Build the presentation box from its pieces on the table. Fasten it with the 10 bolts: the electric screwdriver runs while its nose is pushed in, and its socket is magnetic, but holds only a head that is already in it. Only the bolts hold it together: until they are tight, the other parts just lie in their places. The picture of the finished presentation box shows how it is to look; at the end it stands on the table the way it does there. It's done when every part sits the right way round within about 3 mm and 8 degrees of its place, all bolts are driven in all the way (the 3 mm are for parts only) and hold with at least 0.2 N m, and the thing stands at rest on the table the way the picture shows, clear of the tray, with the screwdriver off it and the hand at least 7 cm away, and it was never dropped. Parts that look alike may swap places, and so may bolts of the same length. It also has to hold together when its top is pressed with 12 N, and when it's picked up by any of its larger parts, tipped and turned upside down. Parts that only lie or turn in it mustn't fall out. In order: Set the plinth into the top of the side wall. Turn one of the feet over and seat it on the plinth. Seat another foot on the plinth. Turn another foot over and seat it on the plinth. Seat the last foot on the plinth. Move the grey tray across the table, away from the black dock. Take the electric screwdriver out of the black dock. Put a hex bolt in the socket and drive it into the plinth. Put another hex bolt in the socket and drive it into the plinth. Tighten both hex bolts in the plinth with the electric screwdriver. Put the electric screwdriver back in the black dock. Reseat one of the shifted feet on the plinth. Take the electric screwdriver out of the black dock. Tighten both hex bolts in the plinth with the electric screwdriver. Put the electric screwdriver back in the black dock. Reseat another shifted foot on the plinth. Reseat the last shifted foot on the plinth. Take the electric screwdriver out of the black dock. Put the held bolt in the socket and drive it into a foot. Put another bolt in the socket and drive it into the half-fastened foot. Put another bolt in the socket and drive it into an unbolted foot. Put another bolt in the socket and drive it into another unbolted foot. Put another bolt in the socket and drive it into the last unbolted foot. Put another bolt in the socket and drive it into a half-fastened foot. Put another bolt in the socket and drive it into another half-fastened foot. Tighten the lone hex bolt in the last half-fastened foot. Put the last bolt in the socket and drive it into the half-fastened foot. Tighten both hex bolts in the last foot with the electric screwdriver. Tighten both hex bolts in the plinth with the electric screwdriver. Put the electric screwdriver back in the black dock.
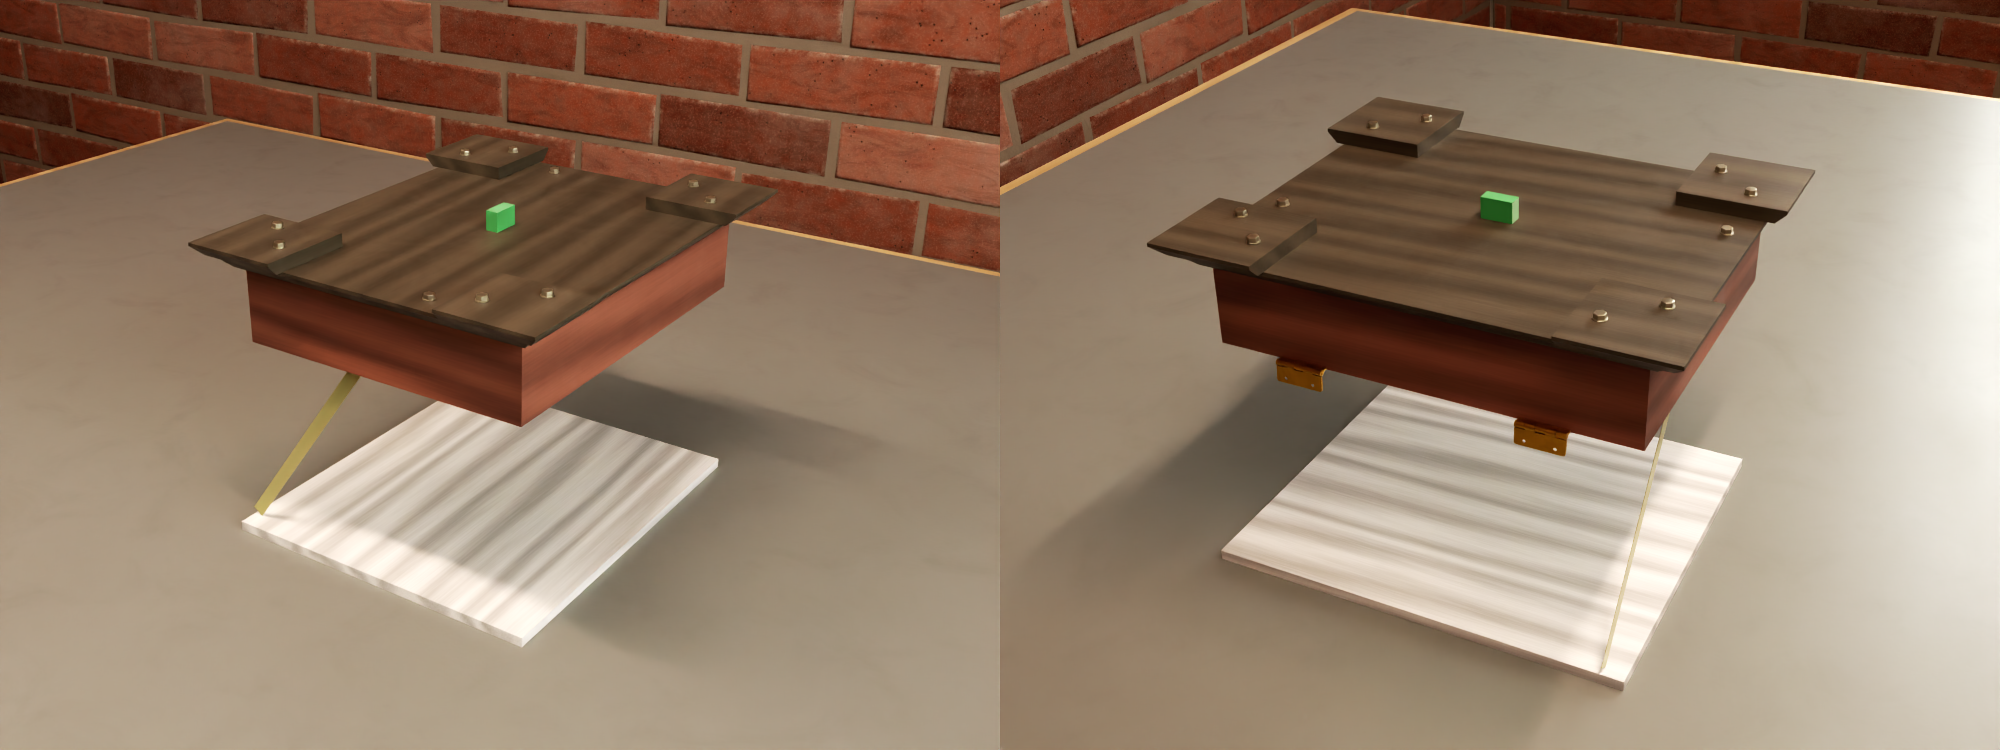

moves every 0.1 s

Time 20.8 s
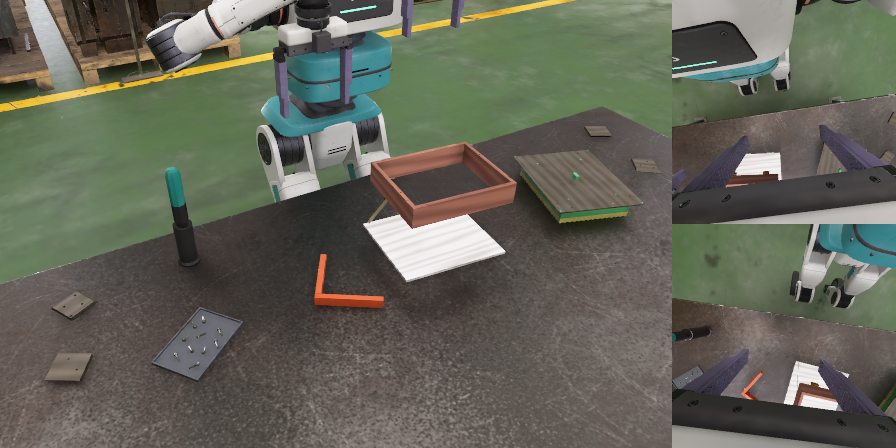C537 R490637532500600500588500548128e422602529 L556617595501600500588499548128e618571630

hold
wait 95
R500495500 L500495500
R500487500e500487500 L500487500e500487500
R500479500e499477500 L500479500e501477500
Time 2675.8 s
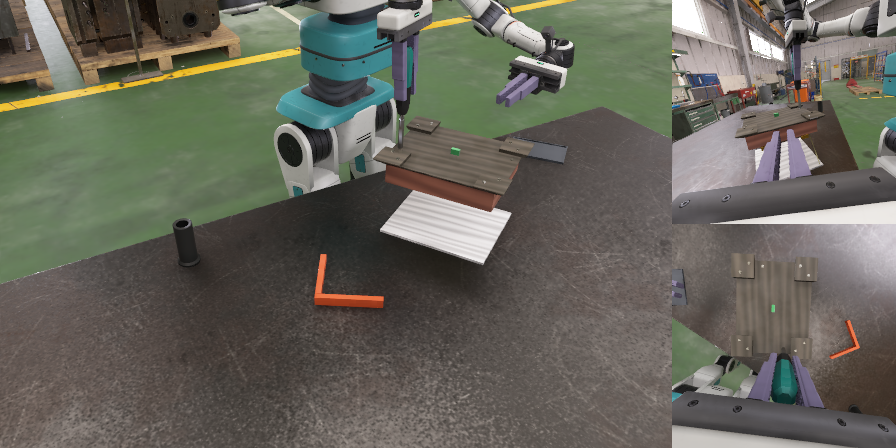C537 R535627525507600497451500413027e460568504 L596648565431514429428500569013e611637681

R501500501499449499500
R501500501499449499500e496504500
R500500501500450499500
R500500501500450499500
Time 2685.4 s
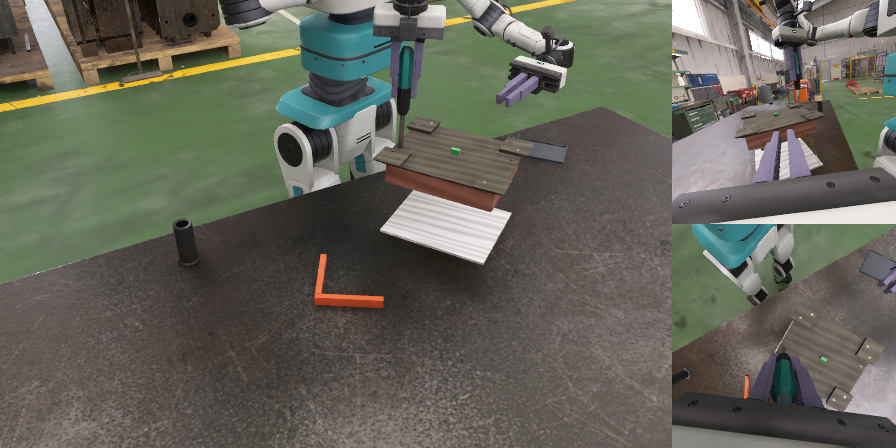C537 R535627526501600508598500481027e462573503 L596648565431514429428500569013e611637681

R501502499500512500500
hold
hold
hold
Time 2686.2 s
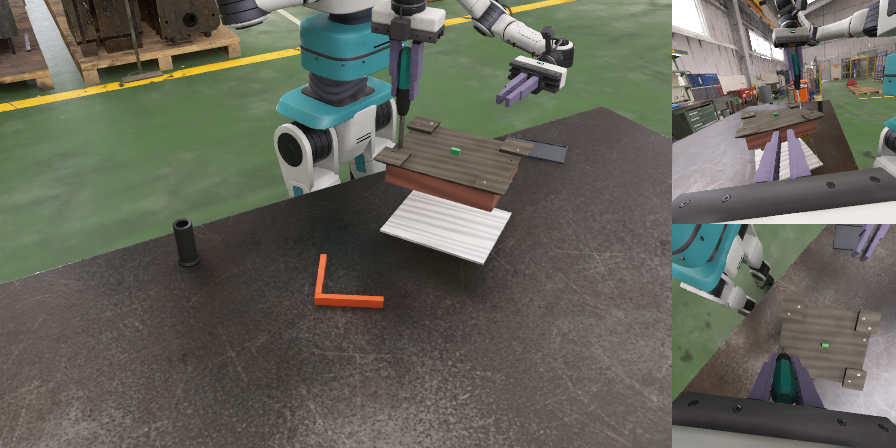C537 R535627526504600507585501448027e461573503 L596648565431514429428500569013e611637681

R501501499499537500500e495495502
R502501499499537500500
R501501499500534499500
R501502499500521499500
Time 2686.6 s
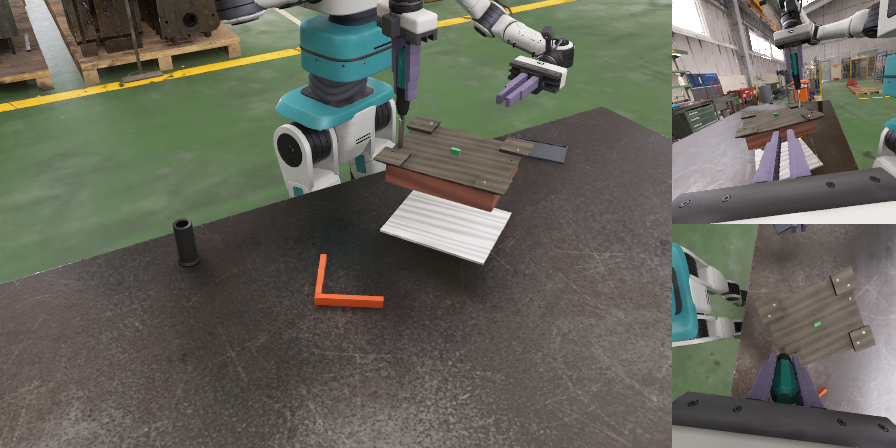C537 R535627526507600504549501413027e459572504 L596648565431514429428500569013e611637682

hold
hold
hold
hold
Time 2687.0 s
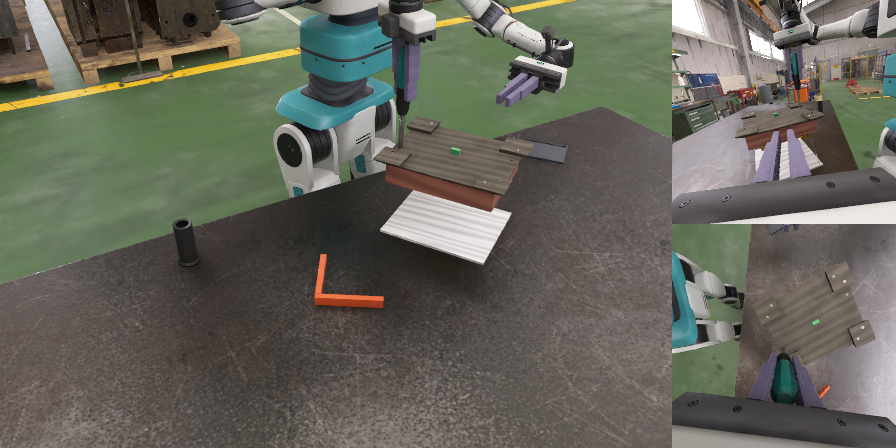C537 R535627526506600504547501412027e459572504 L596648565431514429428500569013e611637682

R501501500500505499500
R501502499500519499500
R500502499499531499500
R500501499499536499500e498495501
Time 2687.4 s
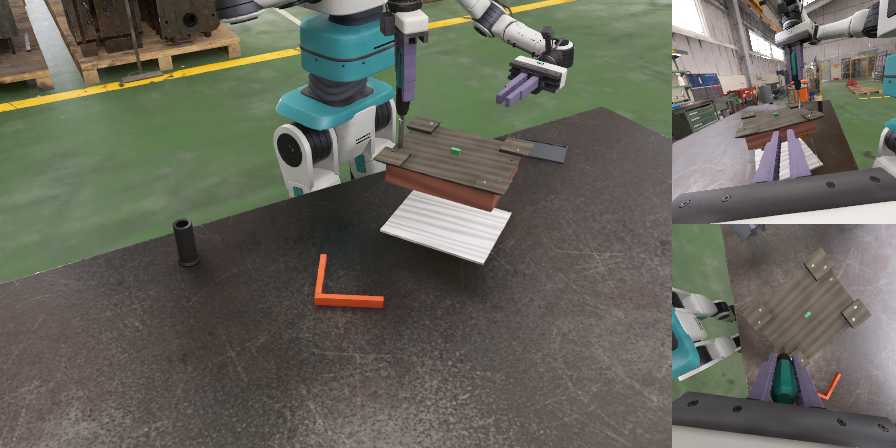C537 R535627525508600501516500401027e459571504 L596648565431514429428500569013e611637682

R500501499500537499500
R500501499500537500500
R500502499500532500500
R500502500500518500500
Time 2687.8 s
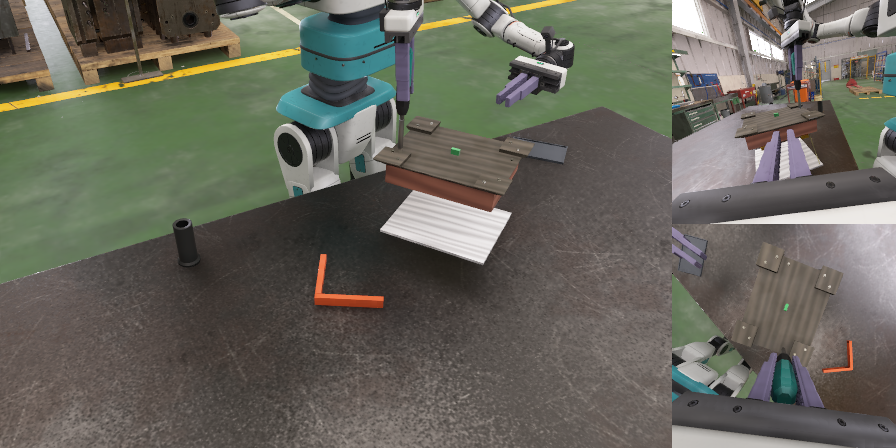C537 R535627525507600498467500406027e459569504 L596648565431514429428500569013e611637681

R500501500
hold
hold
hold
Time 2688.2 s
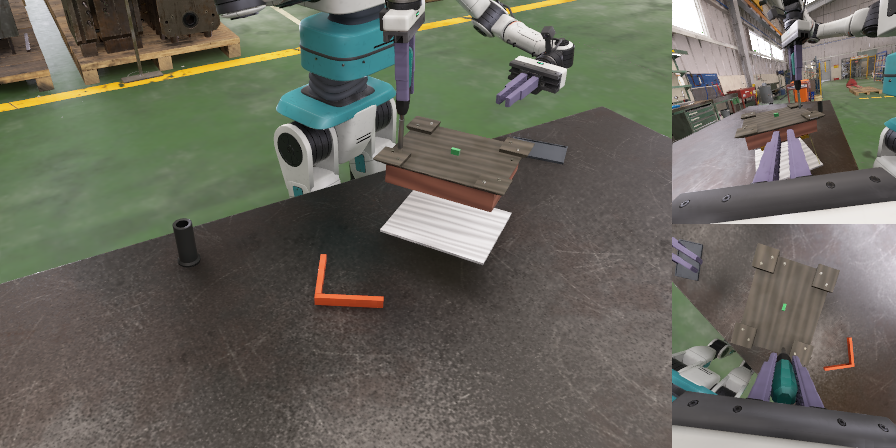C537 R535627525507600498465500406027e459569504 L596648565431514429428500569013e611637681

R500501500500510499500
R500501499500525499500e501495501
R500501499500534500500
R500501499500536500500
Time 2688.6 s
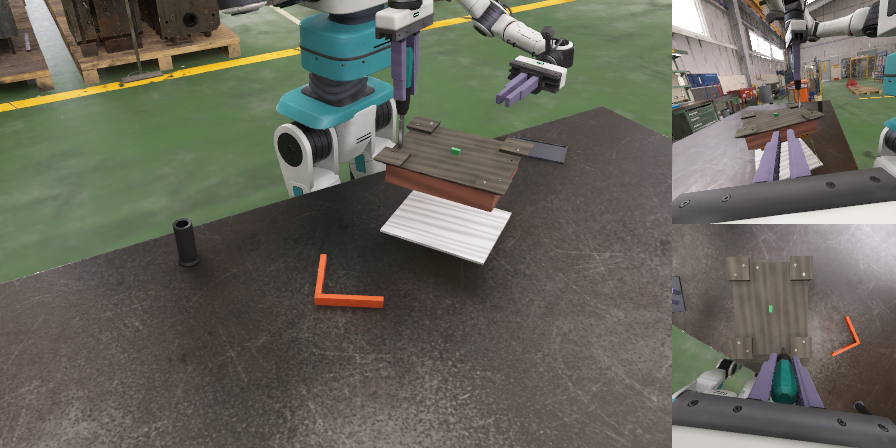C537 R535627525506600495433500426027e460568504 L596648565431514429428500569013e611637681

R500501500499536500500
R499501500499537499500
R499501500500527499500
R500501499500512500500
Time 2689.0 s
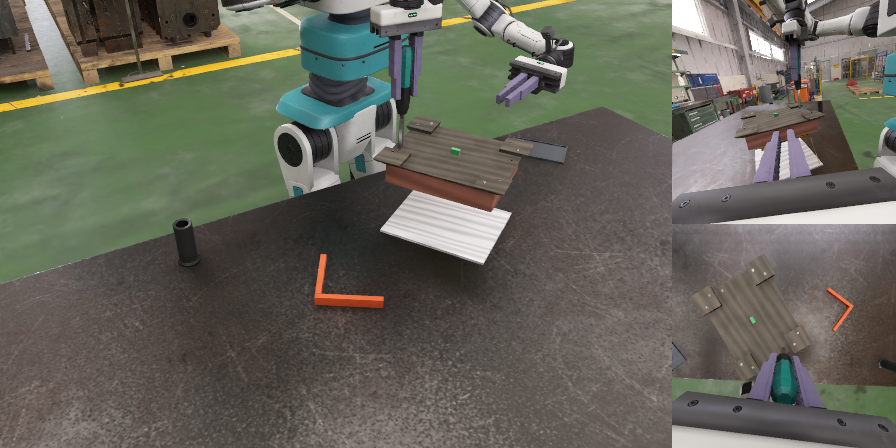C537 R534627525503600493407500462027e462567504 L596648565431514429428500569013e611637681

R501502500500503500500
hold
R500501500
R500501500500501499500
